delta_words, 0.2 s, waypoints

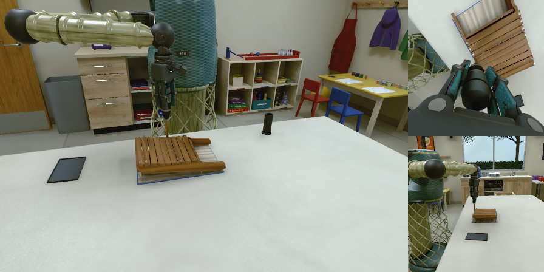R -139 306 894, 0 100 0, -49 0 -87, 35. Base. Camera 517, 1 45 89, 100 -2 0

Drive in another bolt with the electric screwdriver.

R down 2 tipaway 0 close 10 B500500500
